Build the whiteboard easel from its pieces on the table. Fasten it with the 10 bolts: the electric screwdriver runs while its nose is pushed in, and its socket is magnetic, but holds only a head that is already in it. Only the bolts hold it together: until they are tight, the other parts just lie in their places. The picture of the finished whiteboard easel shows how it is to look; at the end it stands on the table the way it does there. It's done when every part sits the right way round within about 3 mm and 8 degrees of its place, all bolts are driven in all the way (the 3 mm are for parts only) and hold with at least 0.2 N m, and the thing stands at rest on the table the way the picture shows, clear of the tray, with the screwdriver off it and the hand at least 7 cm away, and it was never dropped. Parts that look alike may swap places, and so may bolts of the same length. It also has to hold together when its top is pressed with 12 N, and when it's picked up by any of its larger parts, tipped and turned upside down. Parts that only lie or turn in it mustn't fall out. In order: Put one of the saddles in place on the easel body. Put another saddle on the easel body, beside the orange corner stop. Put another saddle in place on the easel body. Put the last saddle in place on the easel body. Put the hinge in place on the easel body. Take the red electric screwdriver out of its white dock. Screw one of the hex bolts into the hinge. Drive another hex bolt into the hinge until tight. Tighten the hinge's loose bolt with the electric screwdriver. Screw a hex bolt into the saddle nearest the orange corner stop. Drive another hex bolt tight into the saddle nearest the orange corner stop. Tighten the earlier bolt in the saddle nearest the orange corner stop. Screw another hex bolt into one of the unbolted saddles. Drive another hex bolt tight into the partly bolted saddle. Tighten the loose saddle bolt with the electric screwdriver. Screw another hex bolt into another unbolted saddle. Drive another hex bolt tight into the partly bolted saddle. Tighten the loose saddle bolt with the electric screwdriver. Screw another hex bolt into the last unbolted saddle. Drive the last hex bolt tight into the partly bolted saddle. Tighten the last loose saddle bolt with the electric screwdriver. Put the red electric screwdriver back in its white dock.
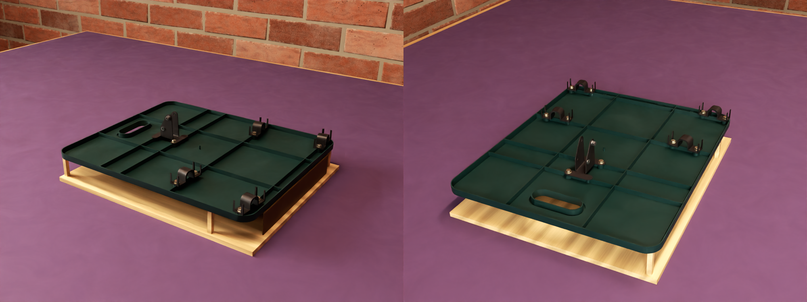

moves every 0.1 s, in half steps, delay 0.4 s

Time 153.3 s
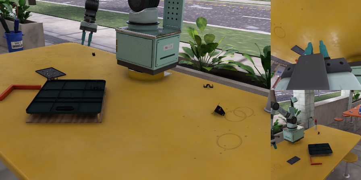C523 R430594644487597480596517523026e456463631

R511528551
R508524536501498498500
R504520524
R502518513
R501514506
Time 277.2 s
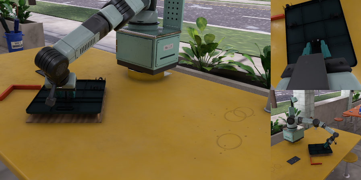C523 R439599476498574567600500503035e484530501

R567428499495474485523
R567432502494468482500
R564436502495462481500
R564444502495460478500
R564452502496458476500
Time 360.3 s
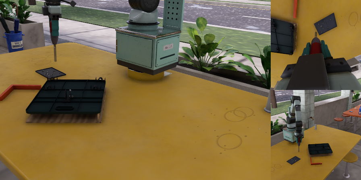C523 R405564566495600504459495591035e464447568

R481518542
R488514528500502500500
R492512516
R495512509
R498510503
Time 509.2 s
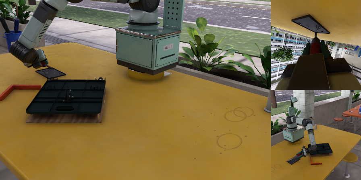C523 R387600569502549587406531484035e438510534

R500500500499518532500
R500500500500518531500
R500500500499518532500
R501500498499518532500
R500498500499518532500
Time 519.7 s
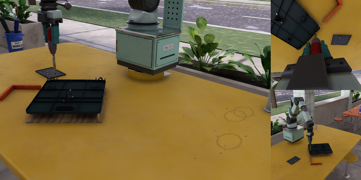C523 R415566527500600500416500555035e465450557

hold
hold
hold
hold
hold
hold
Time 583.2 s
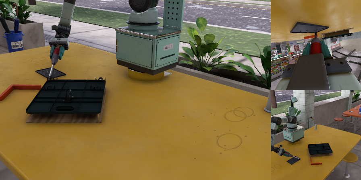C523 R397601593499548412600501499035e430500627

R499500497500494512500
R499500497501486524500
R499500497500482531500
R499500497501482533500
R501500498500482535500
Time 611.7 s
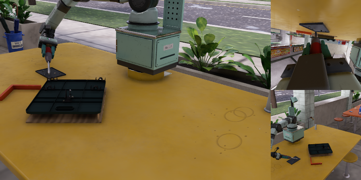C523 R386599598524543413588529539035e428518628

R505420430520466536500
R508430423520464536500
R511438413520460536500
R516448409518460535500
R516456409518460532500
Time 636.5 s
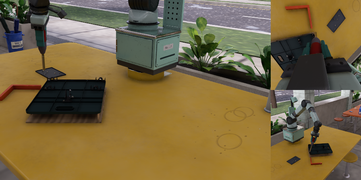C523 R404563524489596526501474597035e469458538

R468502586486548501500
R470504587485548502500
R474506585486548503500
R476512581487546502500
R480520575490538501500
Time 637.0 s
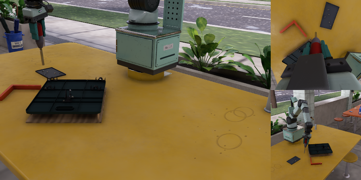C523 R395563546498599514544488589035e460457551

R484524563492528502500
R487522548496518502500
R488520535499510502500
R491518525
R494514513
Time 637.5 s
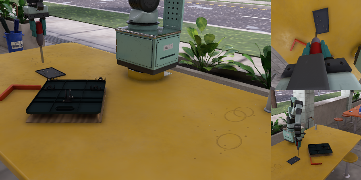C523 R388567568500600502576498565035e451458562

R497510505
R499508502
R502506501498500499500
hold
R501502498
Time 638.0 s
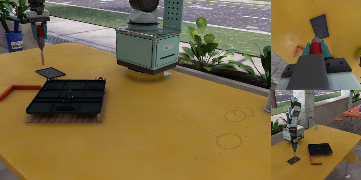C523 R386572575499600501580500560035e448461565

hold
R500500500
hold
hold
hold
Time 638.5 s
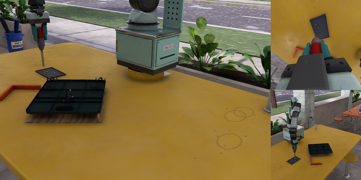C523 R386574575500600500580500560035e447461565

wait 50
R500500500
R501510498
R503520499
R504526500
R504528500
R506526499
R503520499
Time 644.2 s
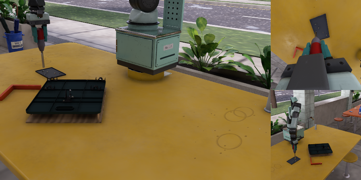C523 R386576575500600500580500560035e446463565

R500512500
R500508500
R500504500
R503504499
R506504494
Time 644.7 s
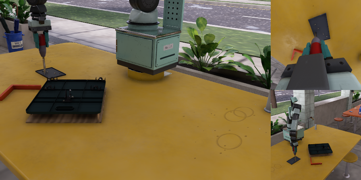C523 R387583575500600500580500560035e443466565

R509504489
R515504483
R517504480498498499500
R519504477
R519504477
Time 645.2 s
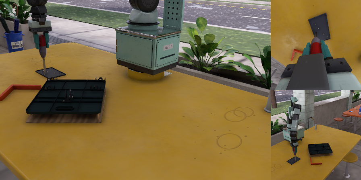C523 R388583574499600501580500560035e444465564

R520504475499498497500
R520502475
R520502475
R520502479498498499500
R517504484
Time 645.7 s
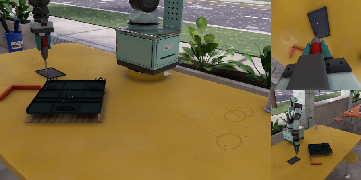C523 R392583568499600500579500561035e446464561

R513502487
R508500491
R505496496
R501492506496502500500
R498486518490506501500
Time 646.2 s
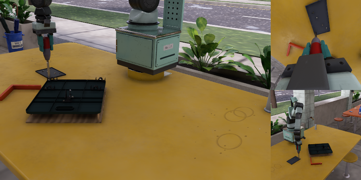C523 R396583564499600500578500562035e449462559

R500490535475516499500
R501498552463526496500
R501508567450532493500
R501516571442534490500
R500522575440536487500
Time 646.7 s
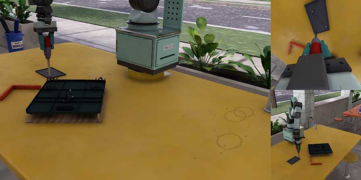C523 R397581567500600491582505557035e448460566

R498528572439534484500
R499536566442530480500
R500540557445526478500
R500538542453522481500
R501532533465516485500
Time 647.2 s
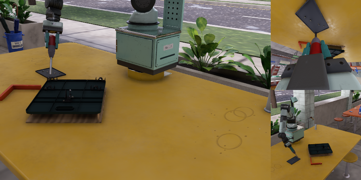C523 R397586585500583444596516523035e438469605

R501524522476510490500
R502518515482506491500
R502512508488504493500
R501510506491502495500
R501508506495502497500
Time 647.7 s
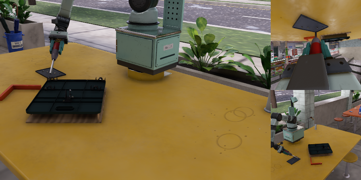C523 R397596596498556417600505501035e433492626

R502506504497502498500
R499502502
R497502501
hold
hold
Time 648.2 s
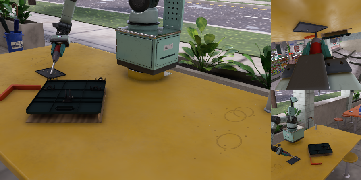C523 R397599598499550413600501499035e433498630

R500498500497500501500
hold
hold
hold
hold
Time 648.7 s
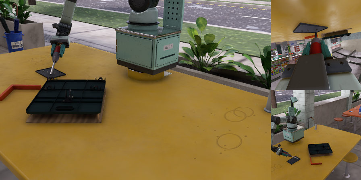C523 R397599598498549413600501499035e432499630

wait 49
R501500498
R503500495
R505500489
R502500485
R499502486
R499506486
R500506488
R500504493
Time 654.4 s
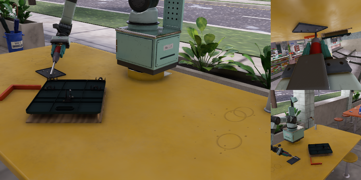C523 R397599596498549413600501499035e432498630

R499500494
R499500494
R499500494
R500500496
hold
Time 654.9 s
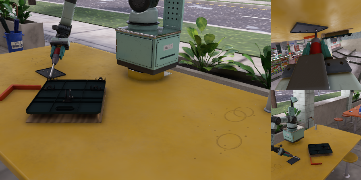C523 R397601593498548412600501499035e432499629

R499500497
R499500497501494510500
R499500497500486523500
R499500497500484531500
R499500497501482533500
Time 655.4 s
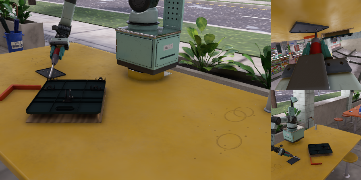C523 R397601592498548412600501498035e431499628

R499500497501482533500
R501500498501482533500
R501500498501482533500
R501500498501482533500
R500500500500492512500
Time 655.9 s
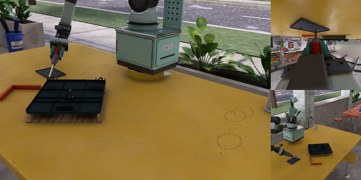C523 R397600592498549413596524511035e433499631

R500500500499506486500
R500500500501516472500
R500500500501518468500
R500500500499518467500
R500500500499518467500
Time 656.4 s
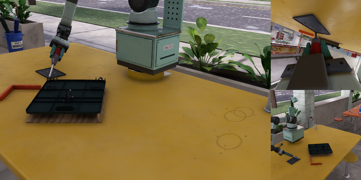C523 R397601592498548412588542521035e433500632

R500500500501518468500
R499498502501518468500
R497500501501518468500
R498500499499518467500
R500500500499518467500
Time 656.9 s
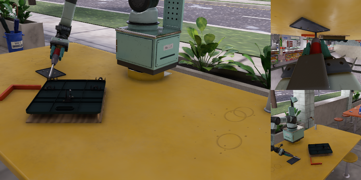C523 R397601592498548412599514506035e432499629

R500500500501518468500
R500500500500518469500
R500500500500518469500
R500500500501518468500
R500500500501518468500
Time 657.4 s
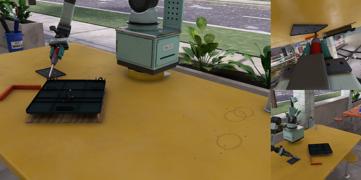C523 R397601592499548412598483489035e430499626

R500502500498508485500
R501506503495496509500
R501508503492488524500
R500510504492486528500
R500510504492488528500
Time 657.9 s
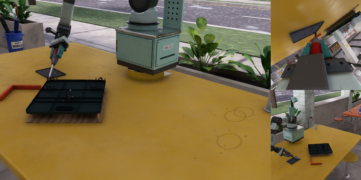C523 R397601592499548412586456475035e429500624

R501510503492488528500
R499506502494488529500
R500502500498488527500
R500498500500492519500
R500496504
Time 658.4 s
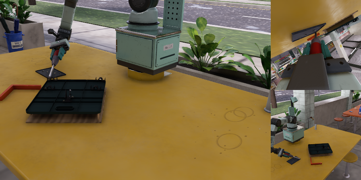C523 R397603593498541409596475487035e430507630

R499496509501500503500
R502494513
R501492517
R500490519503500499500
R498490518
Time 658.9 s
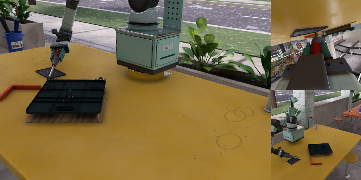C523 R397603594498539408599491494035e431507632

R499490516504500500500
R501494514
R501498510
R500500507
hold
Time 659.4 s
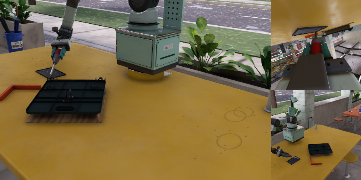C523 R397601598498541409599491494035e432505633

hold
hold
Re503500507
hold
R500498500
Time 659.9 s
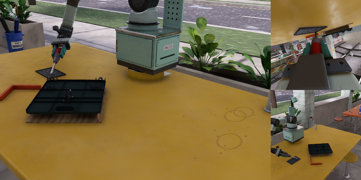C523 R397601600498542409599491494035e432505633

hold
hold
hold
hold
hold
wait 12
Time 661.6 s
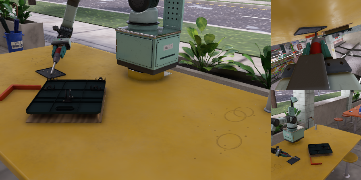C523 R397601600498542409599491494035e433505634

hold
hold
hold
hold
hold
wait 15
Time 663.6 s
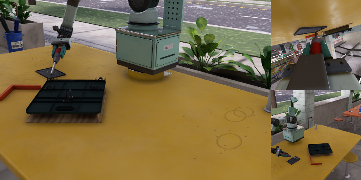C523 R397601600498542409599491494035e433505634

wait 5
R500498500
R501490503
R501482503
R501468494502496504500
R502454482505492510500
R502438471511482521500
R502428459517472529500
R500430451523466535500
